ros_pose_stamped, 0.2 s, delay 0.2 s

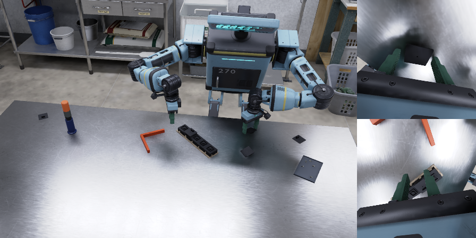R 473 -310 132, 0 -1 -100, -96 -27 0, 32. L 353 95 14, 0 0 -100, 64 -77 0, 68. Base. Camera 1748 -99 1133, -78 -11 -61, -14 99 0
right_pose: {position: {x: 0.4726, y: -0.3096, z: 0.1315}, orientation: {x: 0.797, y: -0.604, z: 0.001, w: 0.003}}
right_gripper: {position: 0.0319}
left_pose: {position: {x: 0.3531, y: 0.0948, z: 0.0142}, orientation: {x: -0.941, y: -0.338, z: -0.001, w: 0.001}}
left_gripper: {position: 0.0675}
base: {forward: 0.0000, left: 0.0000, turn_left: 0.000}

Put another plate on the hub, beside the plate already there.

right_pose: {position: {x: 0.4725, y: -0.3096, z: 0.1315}, orientation: {x: 0.797, y: -0.604, z: 0.001, w: 0.003}}
left_pose: {position: {x: 0.3529, y: 0.0952, z: 0.0131}, orientation: {x: -0.941, y: -0.338, z: -0.001, w: 0.001}}
left_gripper: {position: 0.0275}
